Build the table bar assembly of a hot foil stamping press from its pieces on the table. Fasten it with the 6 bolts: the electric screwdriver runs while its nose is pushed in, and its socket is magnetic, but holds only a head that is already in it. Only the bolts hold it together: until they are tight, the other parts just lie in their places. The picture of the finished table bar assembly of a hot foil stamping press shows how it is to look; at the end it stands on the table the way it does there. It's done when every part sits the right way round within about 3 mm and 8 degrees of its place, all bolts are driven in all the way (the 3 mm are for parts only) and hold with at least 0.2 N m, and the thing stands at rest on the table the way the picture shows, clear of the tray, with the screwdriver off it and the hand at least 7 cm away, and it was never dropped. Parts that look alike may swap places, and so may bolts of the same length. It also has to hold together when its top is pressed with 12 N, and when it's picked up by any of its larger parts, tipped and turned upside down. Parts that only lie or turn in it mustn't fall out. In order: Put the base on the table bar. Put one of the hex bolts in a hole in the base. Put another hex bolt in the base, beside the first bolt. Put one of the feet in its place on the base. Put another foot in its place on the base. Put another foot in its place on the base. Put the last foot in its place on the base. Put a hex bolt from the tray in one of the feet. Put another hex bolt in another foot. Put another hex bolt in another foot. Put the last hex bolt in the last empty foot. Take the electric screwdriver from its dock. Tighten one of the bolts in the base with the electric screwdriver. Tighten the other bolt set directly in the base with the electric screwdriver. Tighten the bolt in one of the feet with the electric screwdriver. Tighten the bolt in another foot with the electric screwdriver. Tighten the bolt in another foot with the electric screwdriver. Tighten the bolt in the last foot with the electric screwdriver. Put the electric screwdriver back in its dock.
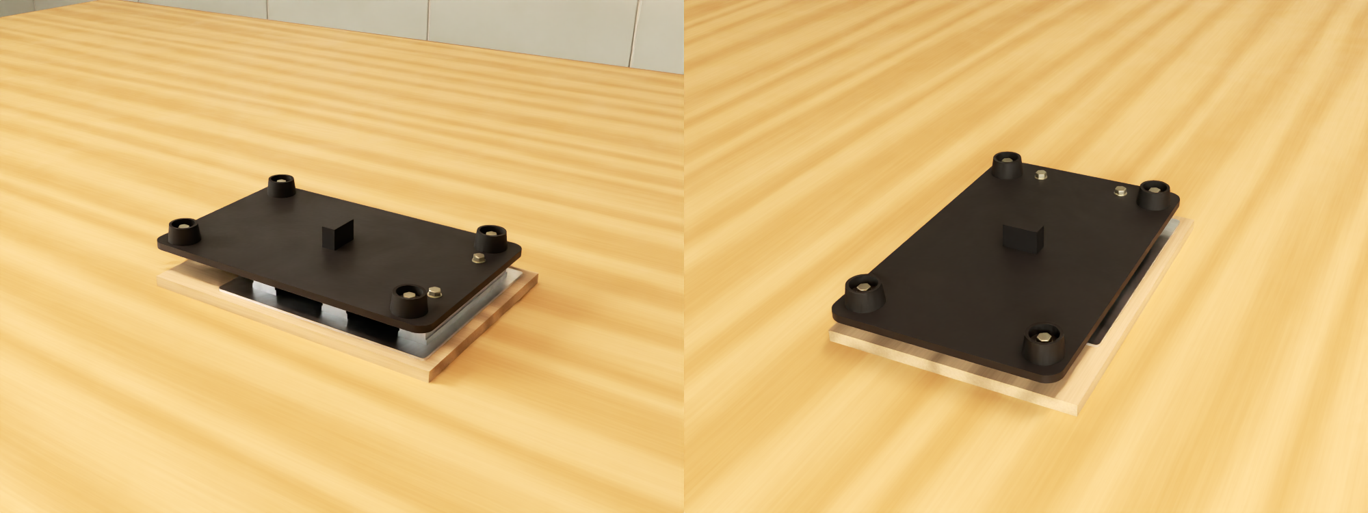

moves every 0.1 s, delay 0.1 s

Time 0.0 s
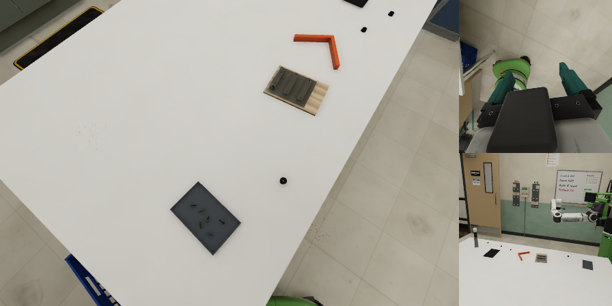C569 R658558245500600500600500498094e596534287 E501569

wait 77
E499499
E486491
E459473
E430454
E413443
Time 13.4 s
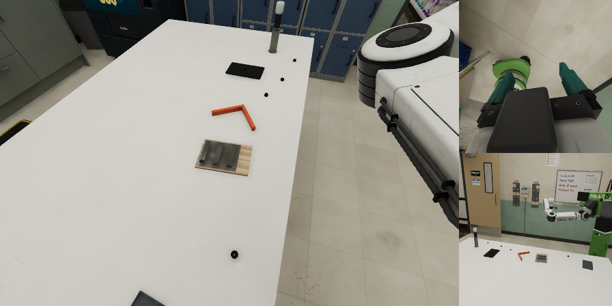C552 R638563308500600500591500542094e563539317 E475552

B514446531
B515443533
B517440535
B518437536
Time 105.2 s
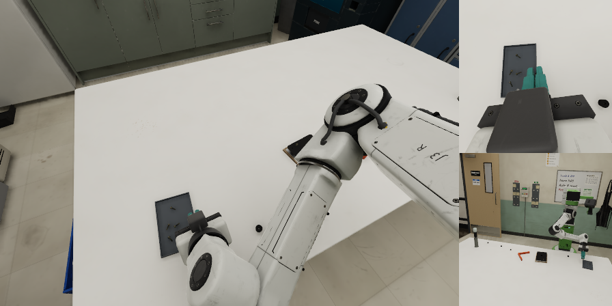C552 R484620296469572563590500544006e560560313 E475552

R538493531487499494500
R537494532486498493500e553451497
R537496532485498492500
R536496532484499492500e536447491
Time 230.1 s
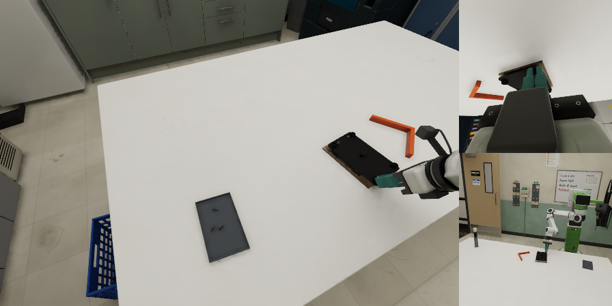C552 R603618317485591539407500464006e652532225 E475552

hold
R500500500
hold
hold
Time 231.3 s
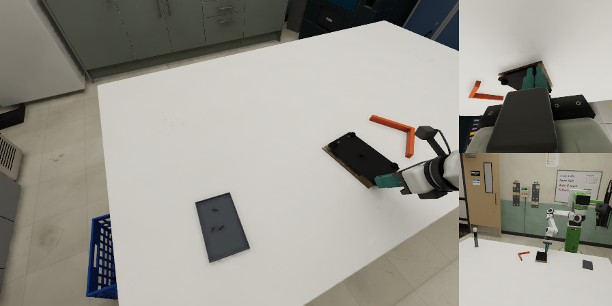C552 R603618317485591539407500464006e652533225 E475552

hold
hold
hold
hold
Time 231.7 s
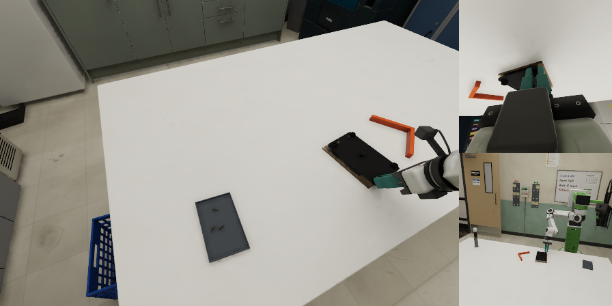C552 R603618317485591539407500464011e652533225 E475552

hold
R500499499
R500498499
R500496499
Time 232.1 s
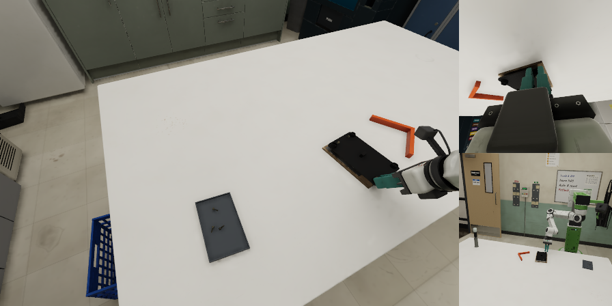C552 R603618317485591539407500464011e652533225 E475552

R501492496
R502491494
R501494495
hold
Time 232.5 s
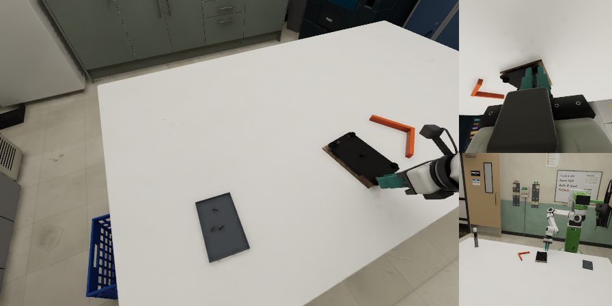C552 R604615315485591539407500464011e652530224 E475552

hold
hold
hold
hold
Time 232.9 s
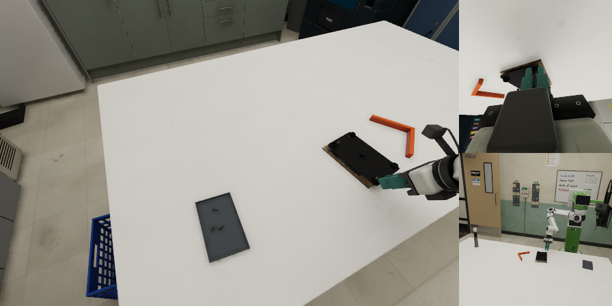C552 R603615315485591539407500464011e652529223 E475552

hold
hold
hold
R500500500499500499516
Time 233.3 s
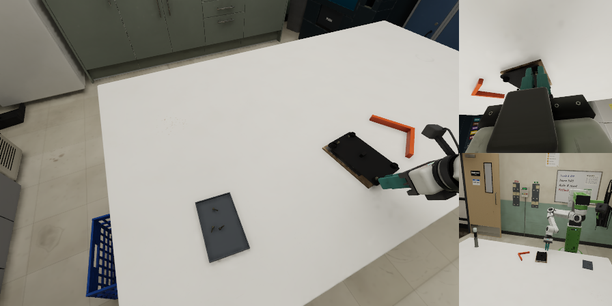C552 R603615315485591539407500464011e652529223 E475552

R500499502494500498500
R499498505488500496500
R499500505485500494500
R499503504484500493500
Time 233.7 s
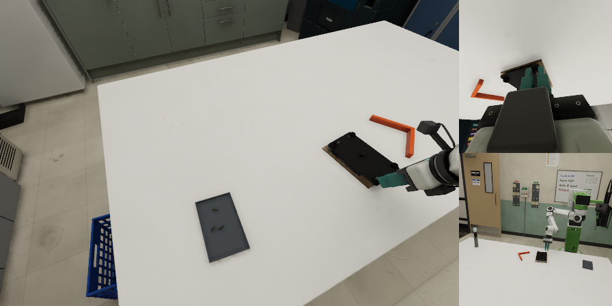C552 R603615316488594531407500464017e652524231 E475552

R499505503484500493500
R499507502484500494500
R500509500487499495500
R500510500491499497500
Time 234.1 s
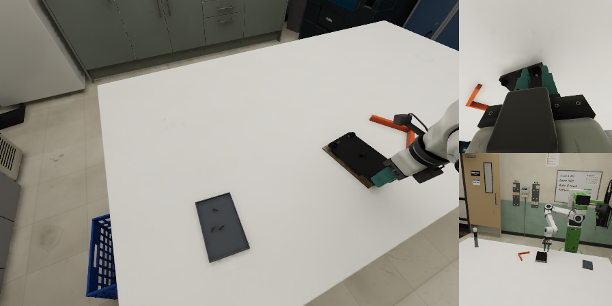C552 R603617317497600509407500464027e648515251 E475552

R500507500496500498500
hold
hold
hold
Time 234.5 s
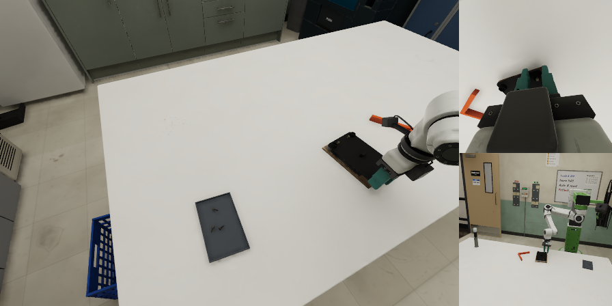C552 R603620317500600501407501464027e645515258 E475552

hold
R500500500500500500492
hold
hold
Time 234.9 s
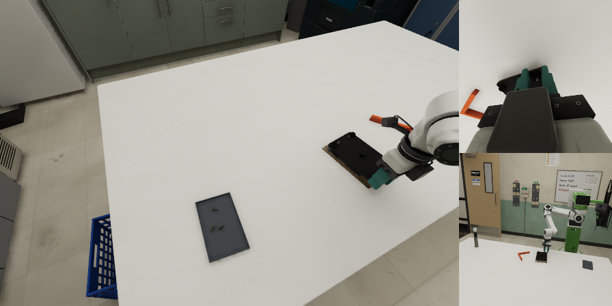C552 R603620317501600501407501464027e645515258 E475552

hold
hold
R501500500500500500492
hold
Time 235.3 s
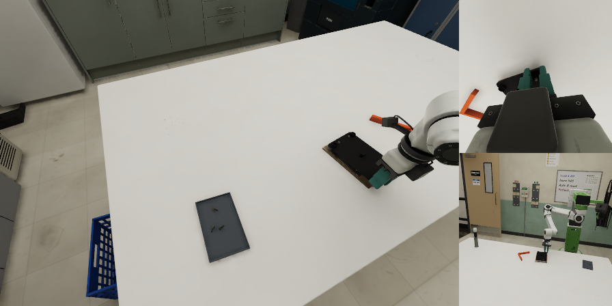C552 R603620317500600501407500464019e645515258 E475552

R500500500500500500493
hold
R500500500500500500493
hold
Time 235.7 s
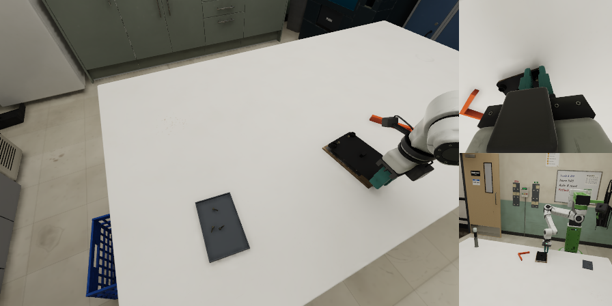C552 R603620317500600500407500464017e645515258 E475552

R499500501
hold
R499500501
hold
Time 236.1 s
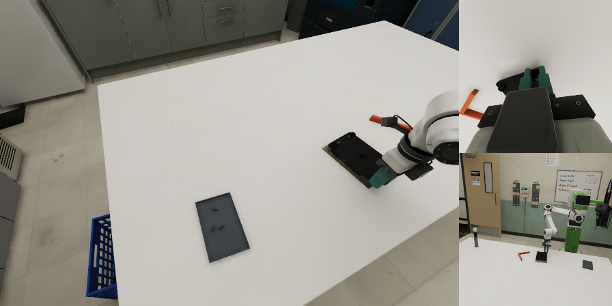C552 R603620318500600500407500464017e645515258 E475552

R499499499
R499499498
R500499498
R502500499
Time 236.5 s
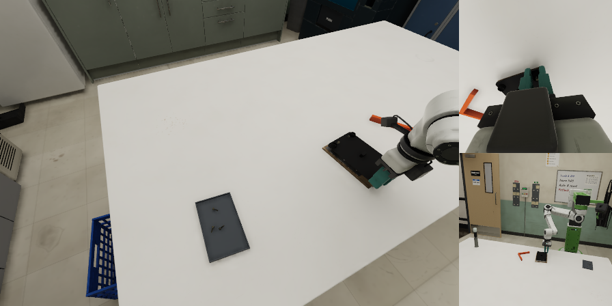C552 R602620317500600500407500464017e645515258 E475552

R502500501
hold
hold
R500500501
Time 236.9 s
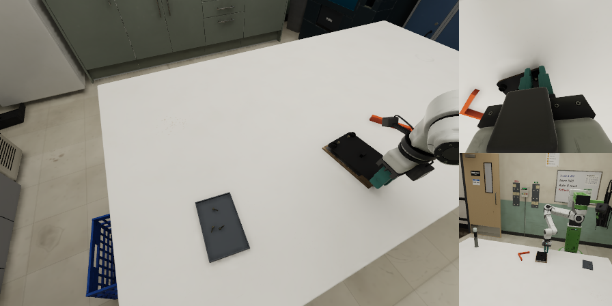C552 R603620317500600500407500464017e645515258 E475552

R499500501
R499499500
hold
R500500499
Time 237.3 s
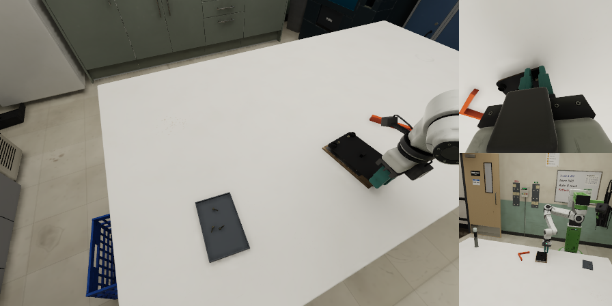C552 R603620318500600500407500464017e645515258 E475552

hold
hold
hold
hold
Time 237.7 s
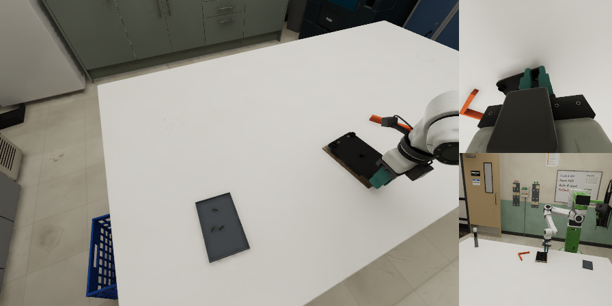C552 R603620317500600500407500464017e645515258 E475552

hold
hold
hold
hold
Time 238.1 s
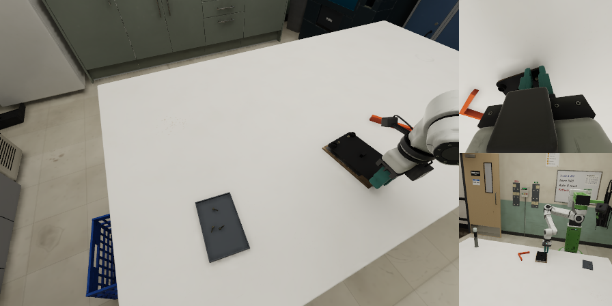C552 R603620317500600500407500464017e645515258 E475552

R500499500500500500515
R500499500500500500509
hold
hold
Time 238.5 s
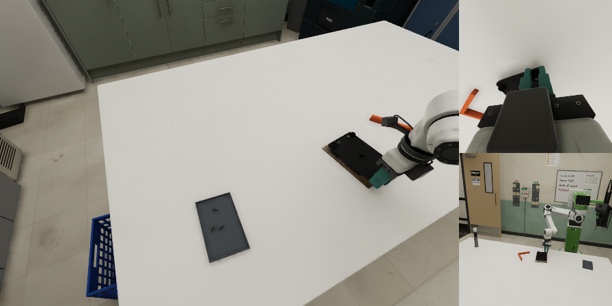C552 R603620317500600500407500464017e645515258 E475552

hold
hold
R501498498
R503491493
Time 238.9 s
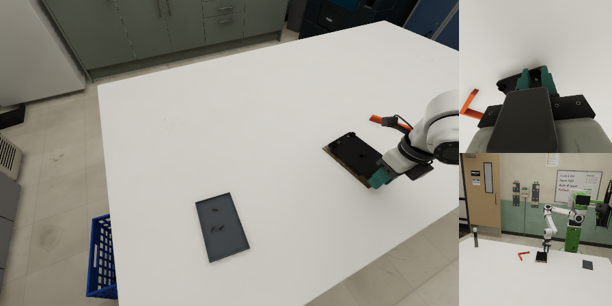C552 R603620317500600500407500464026e645515258 E475552

R505486486
R509489477
R509494475
R505497484
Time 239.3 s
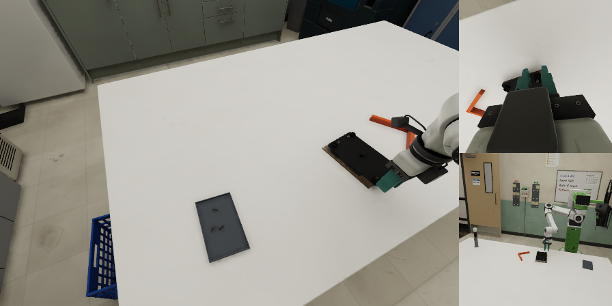C552 R605616312500600500407500464026e647511251 E475552

R501499495
hold
hold
R500500500
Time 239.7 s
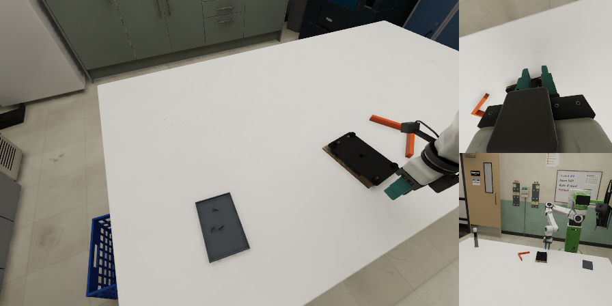C552 R606615308500600500407500464026e648510247 E475552

hold
hold
hold
hold
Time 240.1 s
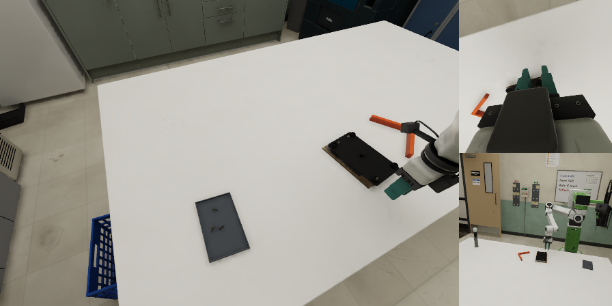C552 R606615308500600500407500464026e648510248 E475552

hold
hold
hold
hold
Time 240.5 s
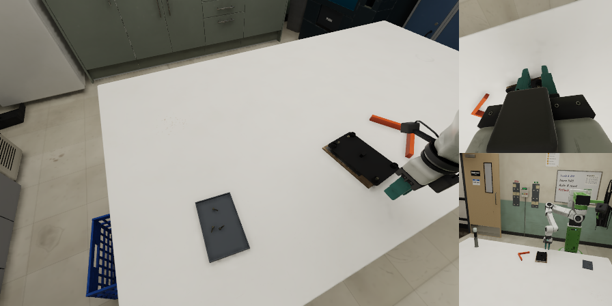C552 R606615308500600500407500464026e648510248 E475552

hold
hold
hold
hold
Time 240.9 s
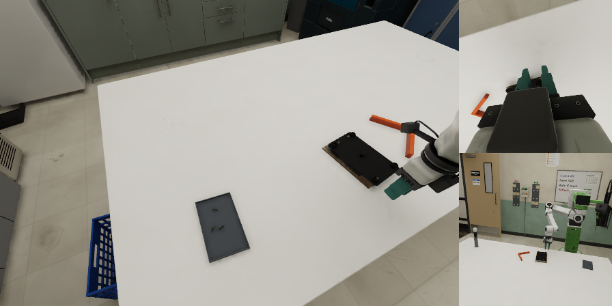C552 R606615308500600500407500464026e648510248 E475552

hold
hold
hold
hold
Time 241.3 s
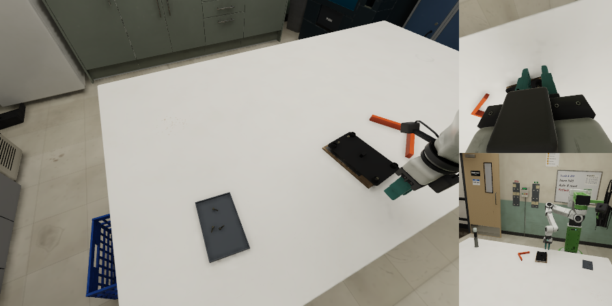C552 R606615308500600500407500464026e648510248 E475552

hold
hold
hold
hold
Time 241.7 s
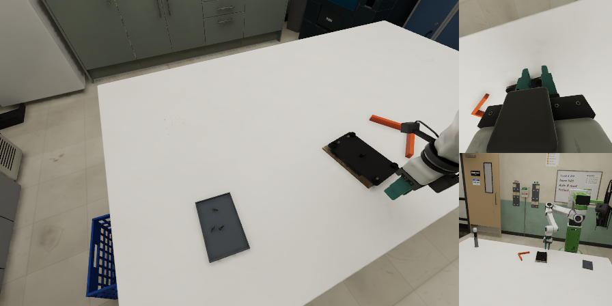C552 R606615308500600500407500464026e648510248 E475552

hold
hold
hold
hold
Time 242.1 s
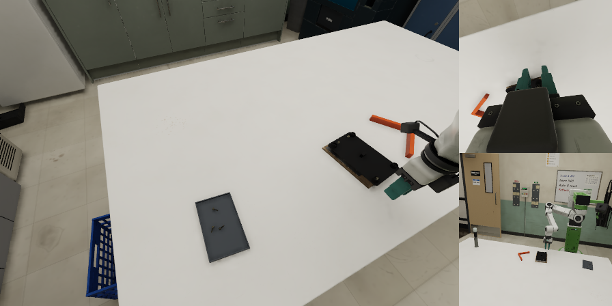C552 R606615308500600500407500464026e648510248 E475552

hold
hold
hold
hold
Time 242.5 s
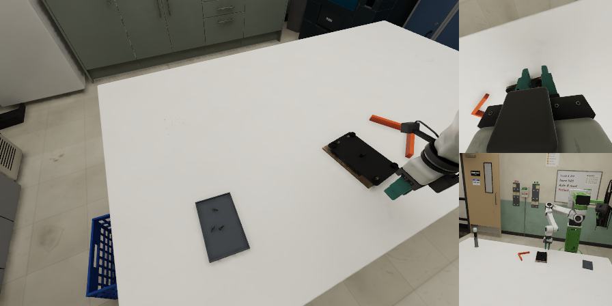C552 R606615308500600500407500464026e648510248 E475552

hold
hold
R496497503
R488492509499499499500
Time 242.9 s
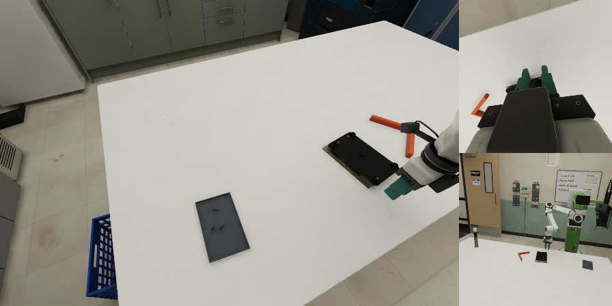C552 R606615308500600500407500464026e648510248 E475552

R476489515498497499500
R463490517496494499500
R455491516495492498492
R451492514495491497500
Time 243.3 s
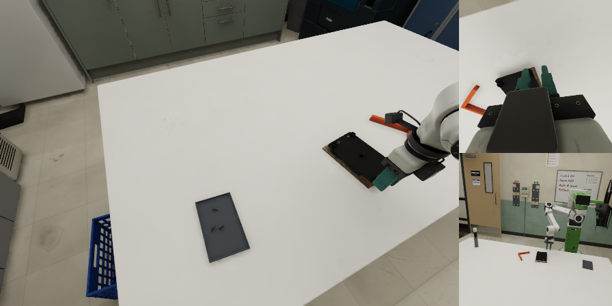C552 R597611313501600497409500459026e644509258 E475552

R449494511495491497500
R447497508494490497500
R447498506494488496495e462502550
R449497503494488496500
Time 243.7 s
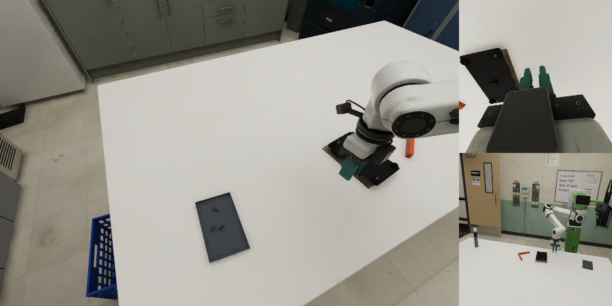C552 R575609318507599490415500447018e633509279 E475552

R450497501494488495500
R450498500494487495500e453504542
R449499498494487495500
R450498496494487494500
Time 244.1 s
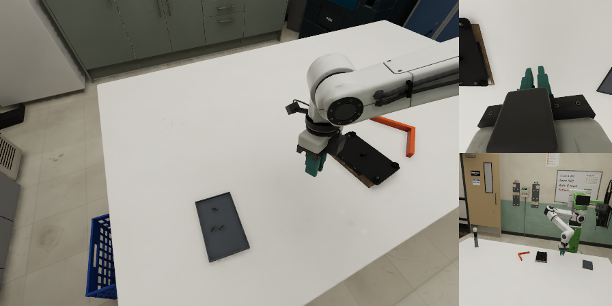C552 R553608319516597483426501432013e614510298 E475552

R450500494495487494500e444507531
R450501493495488494500
R451502492495488494500
R451502490496488494500e440511517
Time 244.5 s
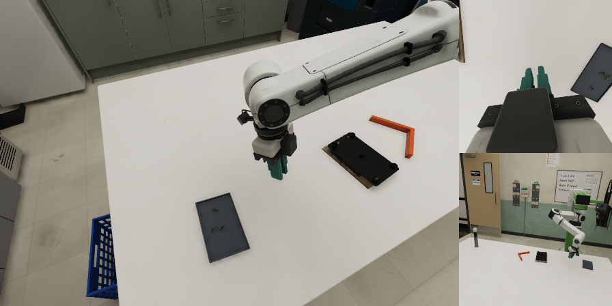C552 R532609317528594480440501420013e590515312 E475552

R452502488497489494500
R452502486497490494500e441510508
R454503483497491495500
R456504478498492496500e447510501
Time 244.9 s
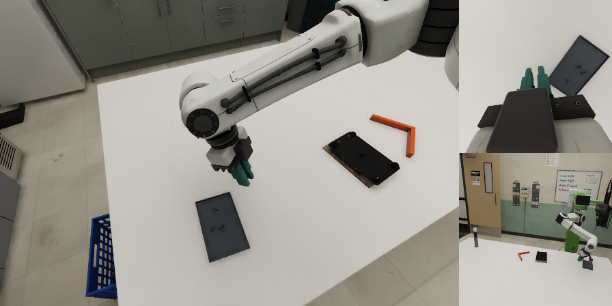C552 R511609312540589480454501411013e565518318 E475552

R463505477499494497500
R473506479499496498500
R485506485499498499500
R493502493
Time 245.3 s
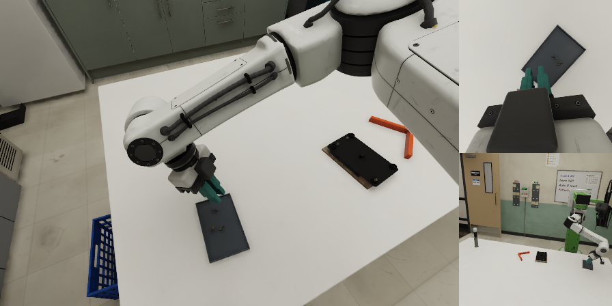C552 R495613303547587482463500407013e546525318 E475552

hold
hold
hold
hold
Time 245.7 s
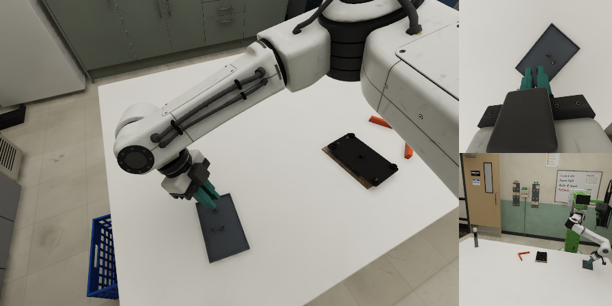C552 R493613301547586482463500407013e544526317 E475552

hold
hold
hold
hold
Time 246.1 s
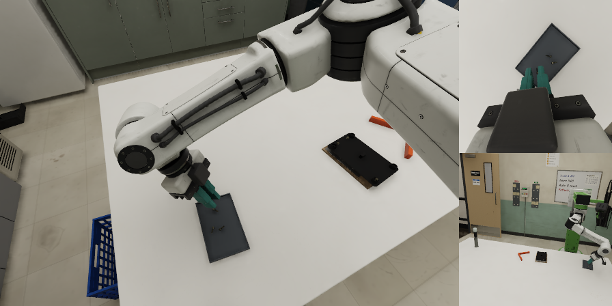C552 R493613301547587482463500407013e544526317 E475552

hold
hold
R501502499500500498500
R502507499498500493500
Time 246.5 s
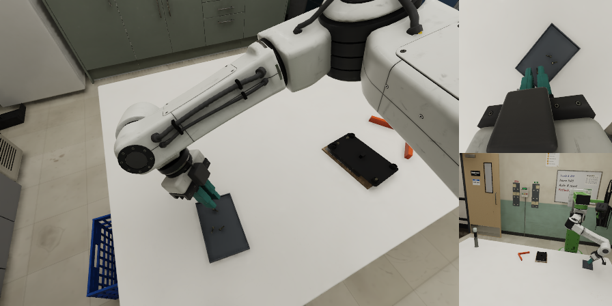C552 R494613301547587482463500407013e544526317 E475552

R502511499496499488500
R502511498494499486500
R502510498494500486500
R503510499495500486500
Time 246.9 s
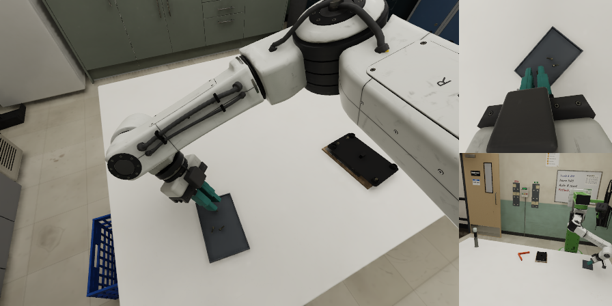C552 R494617300559578478464500407013e536531316 E475552

R502511499496499488500
R501511499497499492500
R501509500e490507496
R501504500500500499500
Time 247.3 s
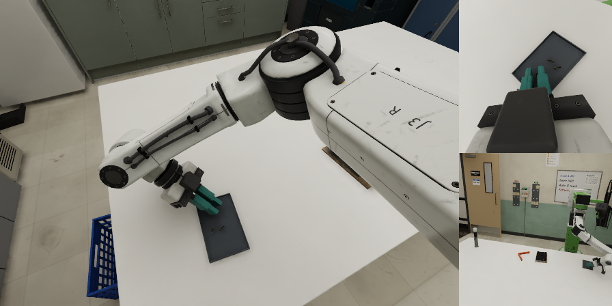C552 R495622300571565473465500406013e527539312 E475552

hold
hold
R500500500
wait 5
R499499500500500501500
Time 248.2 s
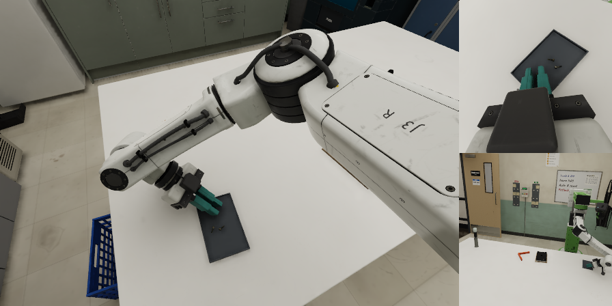C552 R495623300572564473465501406013e526539312 E475552

hold
R499499500501500501500
hold
hold
